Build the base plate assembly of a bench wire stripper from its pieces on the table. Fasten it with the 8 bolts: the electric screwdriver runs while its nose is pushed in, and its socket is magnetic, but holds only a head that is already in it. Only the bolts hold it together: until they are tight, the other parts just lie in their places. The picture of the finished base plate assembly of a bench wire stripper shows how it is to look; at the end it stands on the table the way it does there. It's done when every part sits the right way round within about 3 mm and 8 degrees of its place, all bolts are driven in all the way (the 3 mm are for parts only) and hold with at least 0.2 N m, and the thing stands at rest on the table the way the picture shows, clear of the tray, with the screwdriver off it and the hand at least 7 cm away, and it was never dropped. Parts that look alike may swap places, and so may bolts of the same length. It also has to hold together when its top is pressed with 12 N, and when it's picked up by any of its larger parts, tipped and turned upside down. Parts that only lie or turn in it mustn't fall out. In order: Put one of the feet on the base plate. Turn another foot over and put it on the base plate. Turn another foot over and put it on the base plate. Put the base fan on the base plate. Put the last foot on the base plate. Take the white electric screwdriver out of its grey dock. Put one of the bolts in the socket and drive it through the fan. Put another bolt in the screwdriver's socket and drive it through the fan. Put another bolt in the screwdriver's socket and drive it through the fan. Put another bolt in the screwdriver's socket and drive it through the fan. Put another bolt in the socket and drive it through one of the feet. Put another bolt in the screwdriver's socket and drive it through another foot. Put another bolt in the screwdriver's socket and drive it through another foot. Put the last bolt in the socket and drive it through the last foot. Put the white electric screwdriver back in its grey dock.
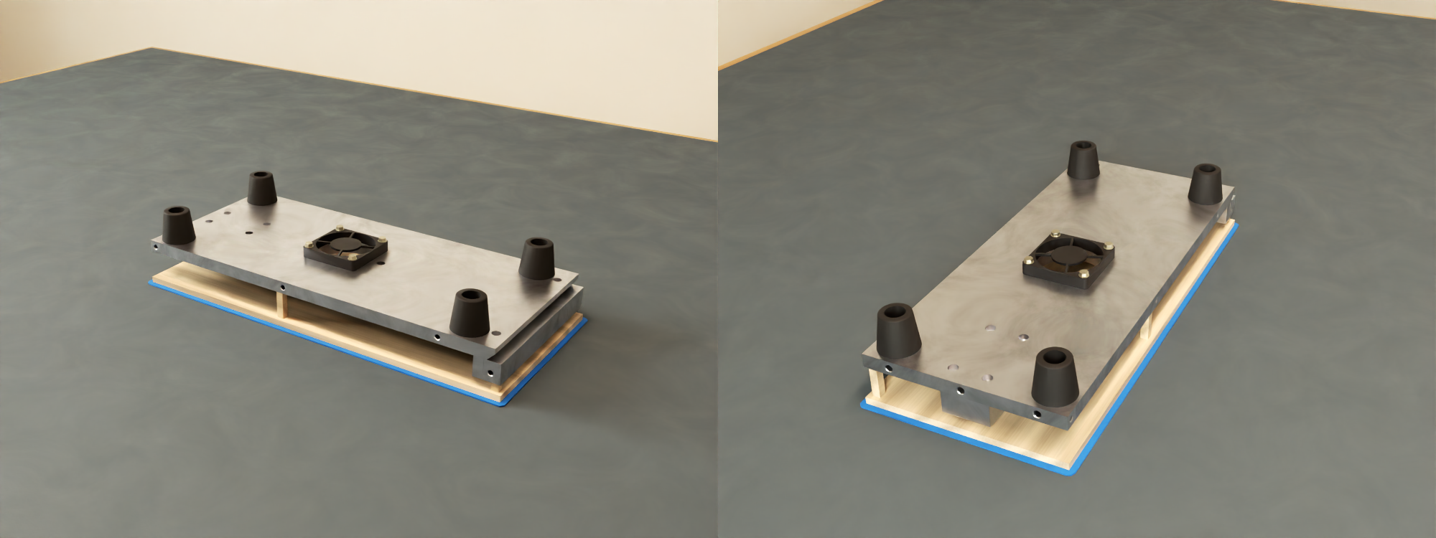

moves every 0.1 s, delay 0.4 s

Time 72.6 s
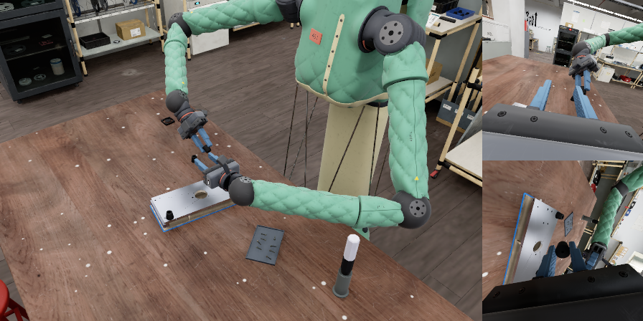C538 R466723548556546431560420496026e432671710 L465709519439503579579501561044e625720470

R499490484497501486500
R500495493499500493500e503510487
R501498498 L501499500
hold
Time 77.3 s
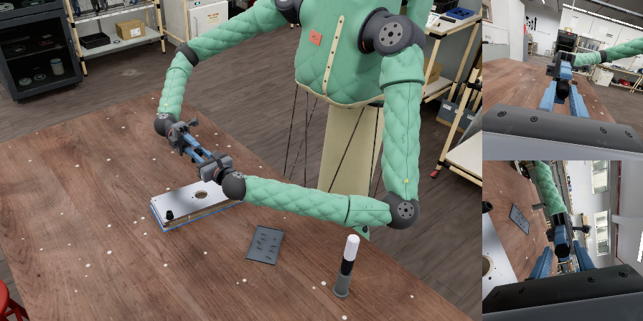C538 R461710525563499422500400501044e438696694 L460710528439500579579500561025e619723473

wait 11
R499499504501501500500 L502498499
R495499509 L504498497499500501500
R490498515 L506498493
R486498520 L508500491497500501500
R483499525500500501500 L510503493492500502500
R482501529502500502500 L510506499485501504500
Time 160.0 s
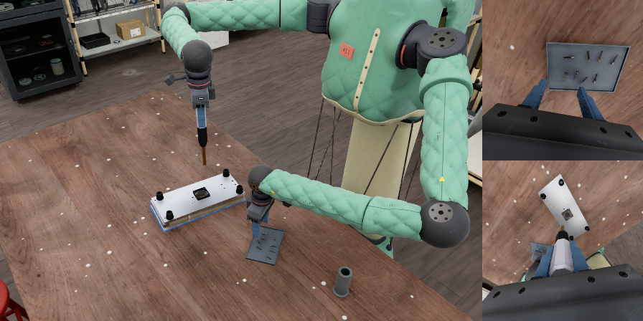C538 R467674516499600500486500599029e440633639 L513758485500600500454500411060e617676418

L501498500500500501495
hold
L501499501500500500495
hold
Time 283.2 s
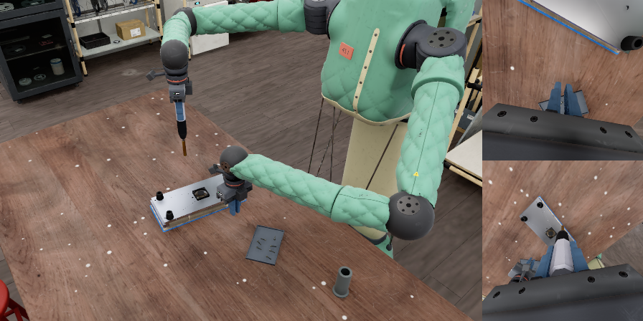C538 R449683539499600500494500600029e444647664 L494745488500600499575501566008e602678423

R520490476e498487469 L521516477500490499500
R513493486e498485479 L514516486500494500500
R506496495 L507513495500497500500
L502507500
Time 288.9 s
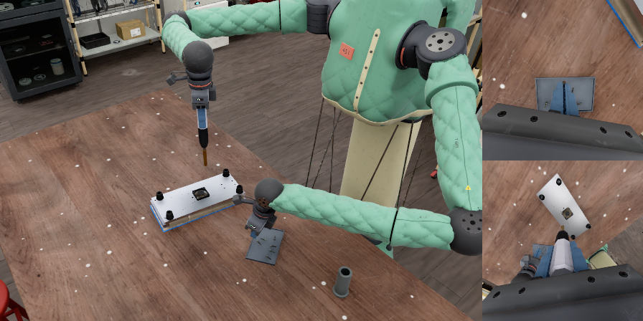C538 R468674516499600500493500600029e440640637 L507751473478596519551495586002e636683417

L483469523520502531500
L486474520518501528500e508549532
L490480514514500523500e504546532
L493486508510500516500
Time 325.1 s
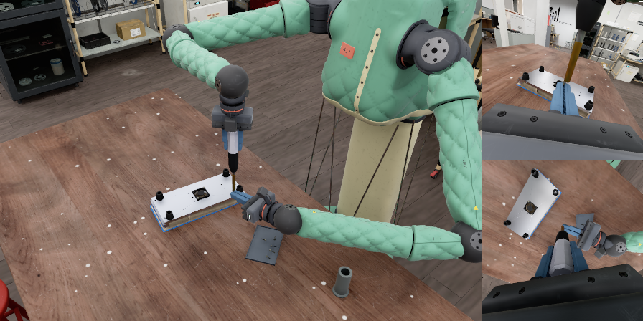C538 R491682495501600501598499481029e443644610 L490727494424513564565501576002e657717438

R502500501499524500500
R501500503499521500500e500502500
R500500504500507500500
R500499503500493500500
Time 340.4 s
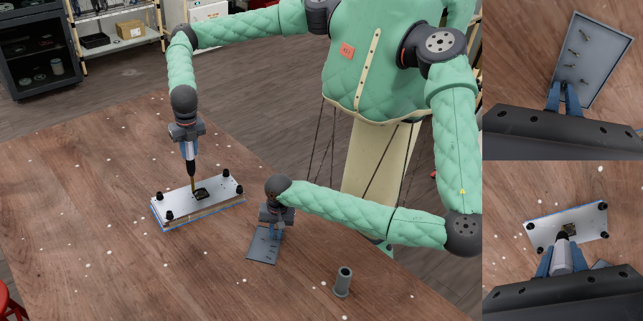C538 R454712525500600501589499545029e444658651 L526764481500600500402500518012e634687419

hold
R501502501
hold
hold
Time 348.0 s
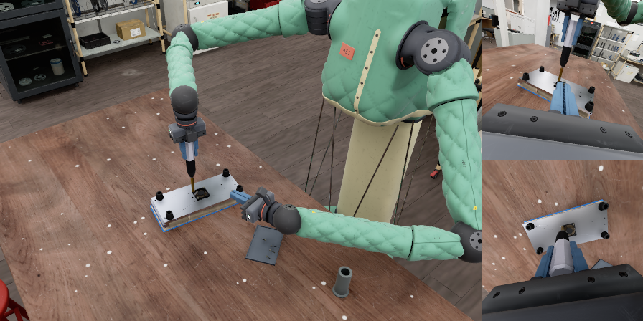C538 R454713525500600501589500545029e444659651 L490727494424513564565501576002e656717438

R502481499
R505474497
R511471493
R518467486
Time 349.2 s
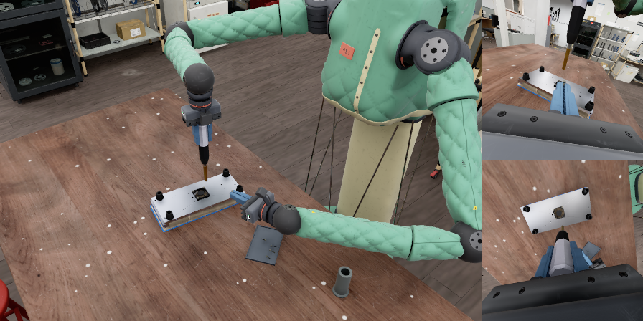C538 R469688512499600502589500545029e441651636 L490727494424513564565501576002e656716438

R522493482
R520498485
R516500489
R511500493
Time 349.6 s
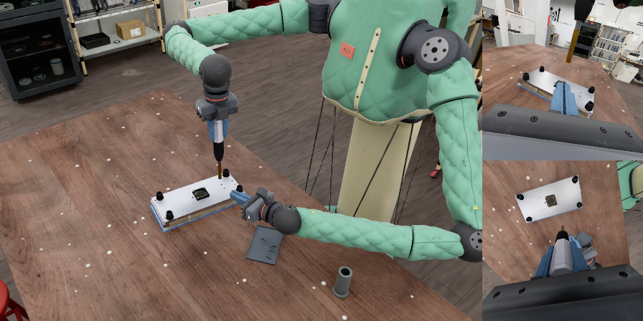C538 R481677502499600502589500545029e441644621 L490727494424513564565501576002e656716438

R507499496
hold
R501498501
hold
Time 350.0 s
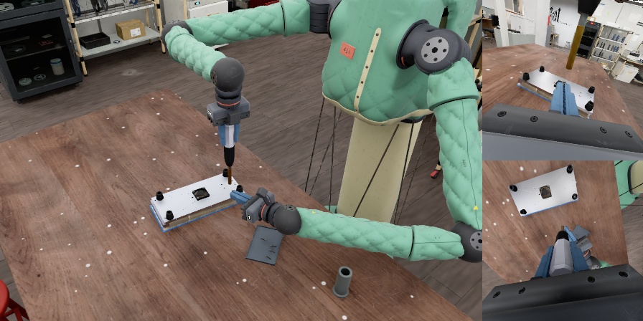C538 R489677495499600502589500545029e442641612 L490727494424513564565501576002e656716438

R500498502500500499500
hold
hold
hold
hold
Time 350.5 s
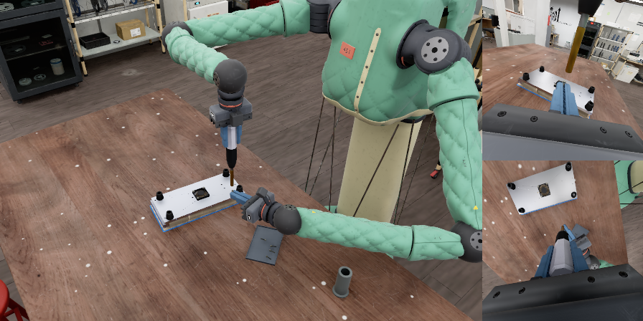C538 R490678494500600502589500545029e443641610 L490727494424513564565501576002e656716438

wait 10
R501499501
R501501500
R501504499
R500506498
R500506499
R500505500
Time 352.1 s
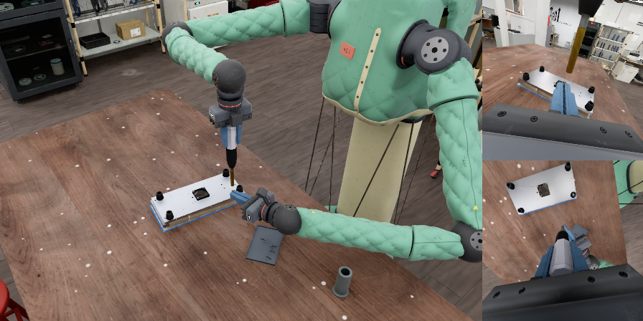C538 R490678494500600502589499545029e443642610 L490727494424513564565501576002e656716438

R500503501
hold
R500499502499507500500
R499499501499517500500
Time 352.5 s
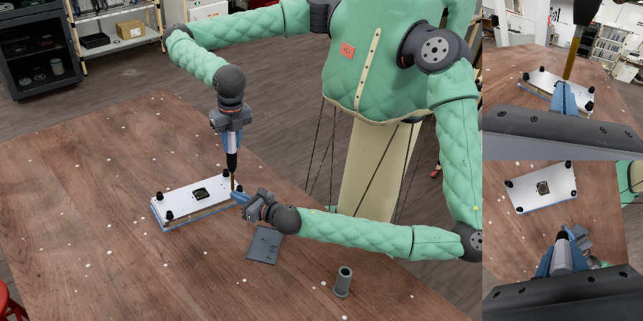C538 R490681493500600502589499545029e443643609 L490727494424513564565501576002e656716438

R500499501500523500500 L500497501
R502499501500525500500e501501495
R503499502500525500500
R502499503500524500500
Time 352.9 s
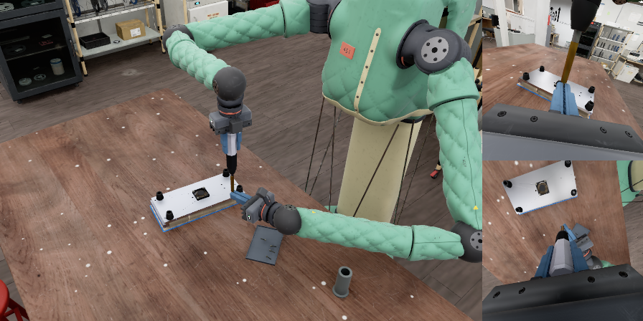C538 R490683493501600501591499542029e443644609 L490727494424513564565501576002e656716438

R500498504500525500500
R499500505500525500500
R498500504500525500500
R498500502500525500500
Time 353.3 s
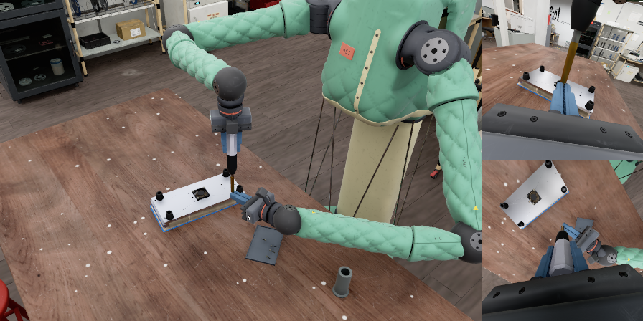C538 R490683493501600501600499508029e443644609 L490727494424513564565501576002e656716437

R499500500501525500500
R501500499501525501500
R501500500500524501500
R501499502500524501500 L501498502
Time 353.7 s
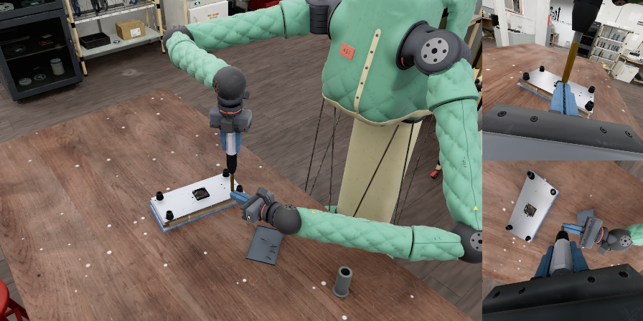C538 R490683494501600500596499471029e443645610 L490727494424513564565501576002e656716437

R501499503499512501500
R501499502499496501500
R500499501500490500500
hold
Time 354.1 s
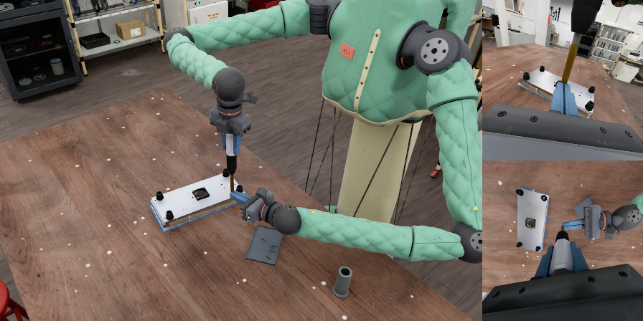C538 R490683493502600501579499438029e443647609 L490727494424513564565501576001e656716437

hold
hold
hold
L500498502500500500514
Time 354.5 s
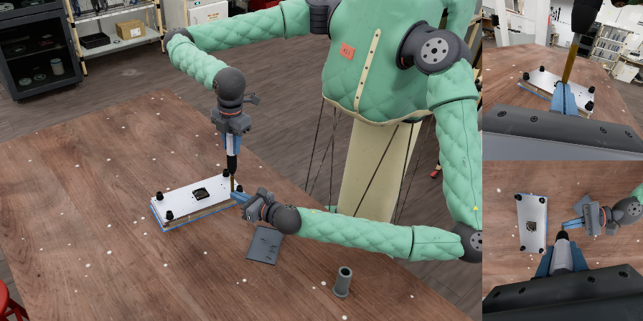C538 R490683494502600501576499435029e443647609 L490727494424513564565501576001e656716437

L500498502500500500511
hold
hold
hold
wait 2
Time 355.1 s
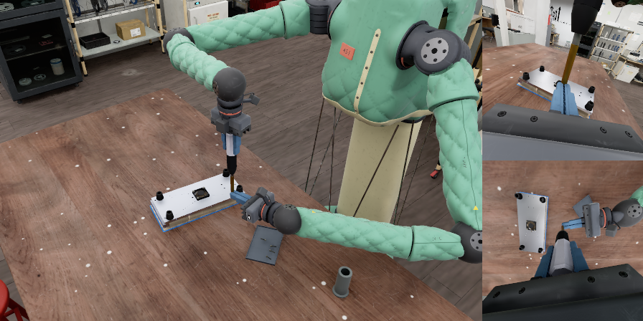C538 R490683494502600501577499436029e444647609 L490727494424513564565500576002e656716437

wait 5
L501498501
R501495502499500501500 L503498499
R500494503499501501500 L506498497499501500500
R498495506500505500500 L510499493498501499500
R494497510500510500500 L514500489496500496500
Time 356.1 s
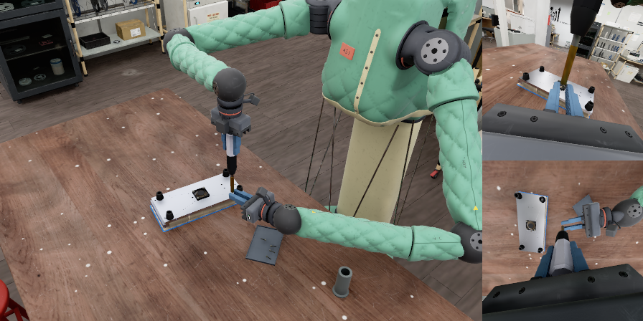C538 R490683494502600501577499436029e443647609 L490727494424513564565501576012e656716437

R487503518500519500500 L517506484492500490500
R481510526500528500500 L518512480487500485497
R476516532500535500500 L518517480483500480505e495456471
R473519536500540500500 L519521479480500476500
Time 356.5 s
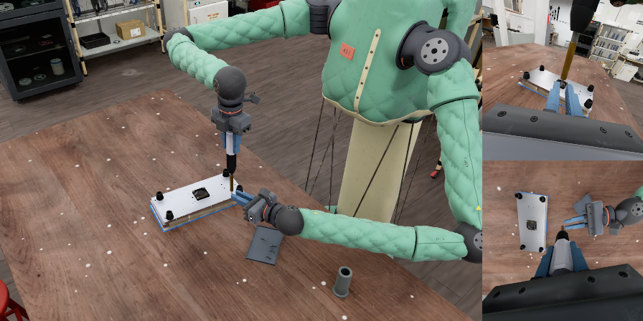C538 R489682494501600500575499434029e443646610 L492727492425514565565501576012e659715436

R473519536500541500500 L520523478479500474500
R474519535500541500500 L521522473478500473500
R478518529501535500500 L521523473478500473500
R483517523501527500500e502508523 L522522473478499473500
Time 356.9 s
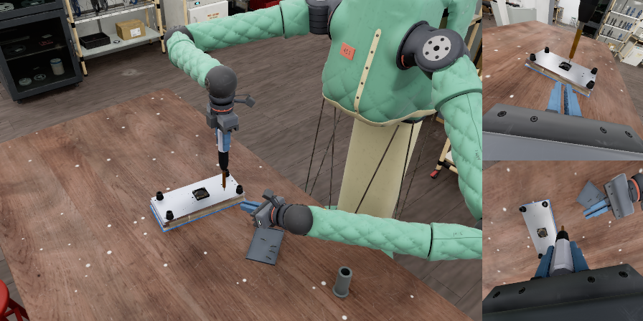C538 R482687504501600500544500410029e442650623 L500732484430540560565501576007e661697424

R489515515500516500500 L524521473477499473500
R495513509500507500500 L526520474478500473500
R499512505500503500500 L524518477480500476500
R501510502 L519516482483500480500
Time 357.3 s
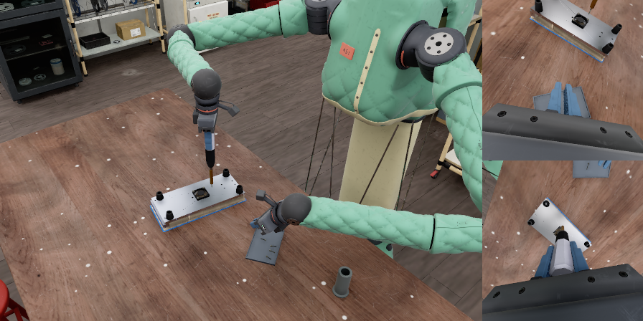C538 R471696518501600500488500401029e442655640 L509742473453578541565500576007e656683416

R502506501 L513515488489500486500
R501502500 L509514492493500490500
R501499500 L505511497
L502507500
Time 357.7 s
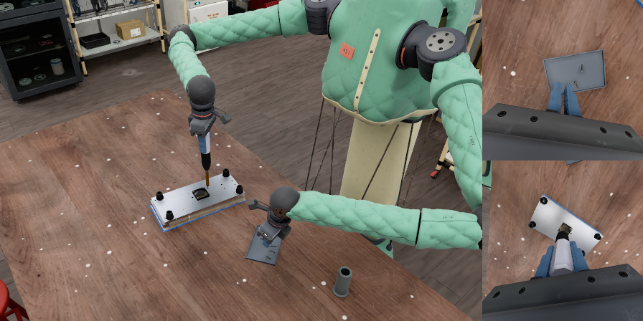C538 R468703522501600500472500404029e443657645 L519752461486598512564500577007e645677414

L501504501
hold
hold
hold
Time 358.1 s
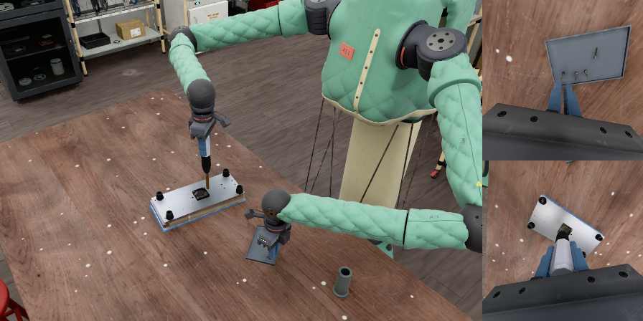C538 R468706522501600500472500404029e443659645 L522758457500600500563500577007e639677414

hold
L501498501
hold
hold
hold
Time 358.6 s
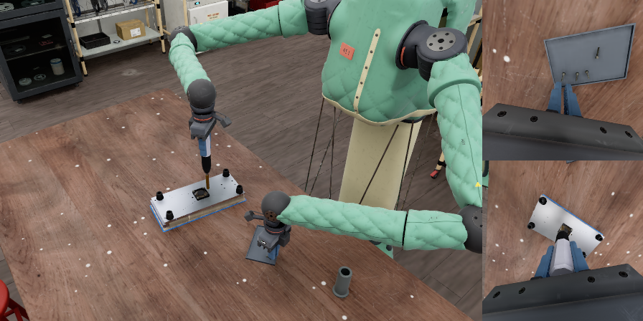C538 R468706522501600500472500404029e443659645 L522759457501600500564499577007e639678415

hold
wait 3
R500498500
R500499499
R500500499
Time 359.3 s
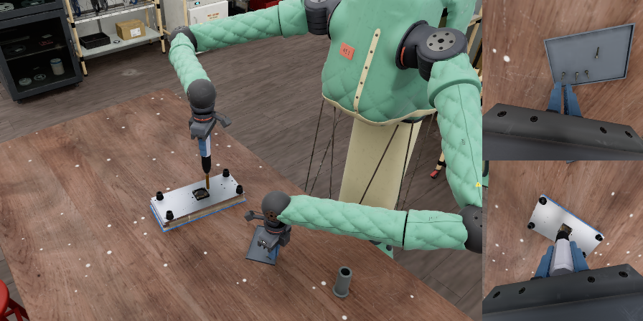C538 R468706522501600500472500404029e443659645 L523759457501600501564499577007e639678415

R501502498
R501503499
R501503500
R501502501
hold
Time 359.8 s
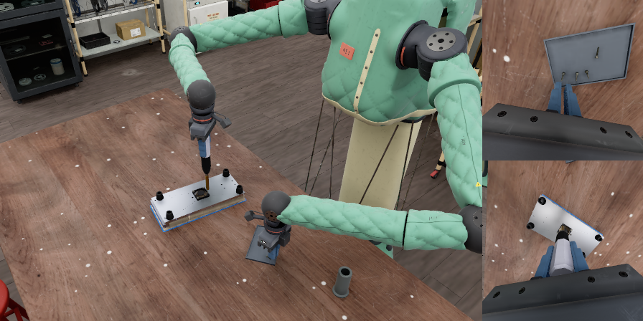C538 R467706522501600500472500404029e443659645 L523759457501600501564499577007e639678415

R500500501
hold
hold
hold
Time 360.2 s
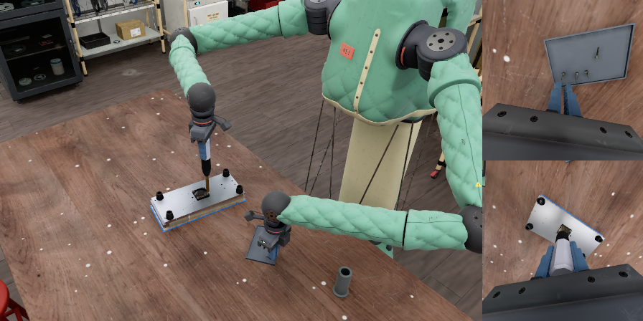C538 R468708521501600500472500404029e443660644 L523759457501600501564499577007e639677415

hold
hold
R501499500
R500498500
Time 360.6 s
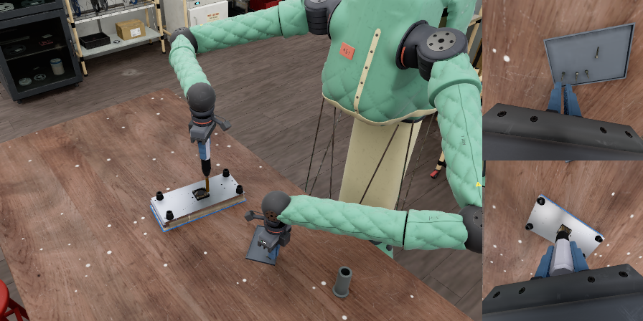C538 R467708521501600500472500404029e443660644 L523759457501600501564499577007e639678415

R501496501
R501494502
R501493502
R501494501
hold
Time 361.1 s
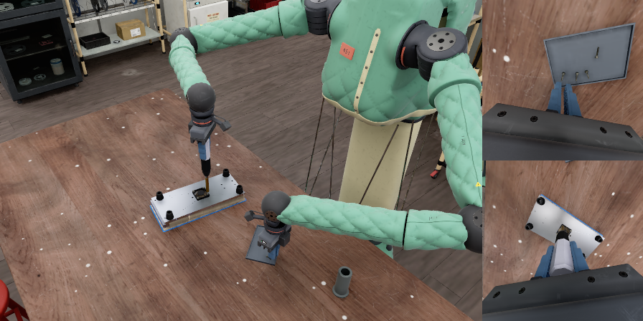C538 R467708521501600500472500404029e443660644 L523759457501600501564499577007e639678415

hold
hold
hold
R501497501
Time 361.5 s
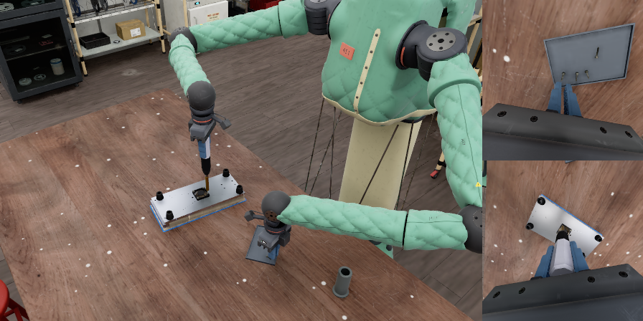C538 R467707521501600500472500404029e443659644 L523759457501600501564499577007e639677415

hold
hold
hold
hold
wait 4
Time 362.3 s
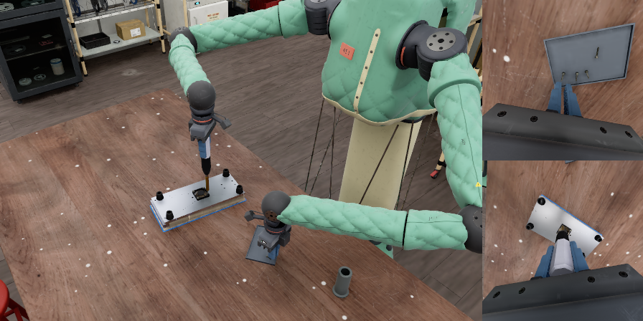C538 R468707521501600500472500404029e443659644 L523759457501600501564499577007e639677415

R501498501
R501499501
R501501501
R501502501
R501502501
R501500501
R501499501
hold
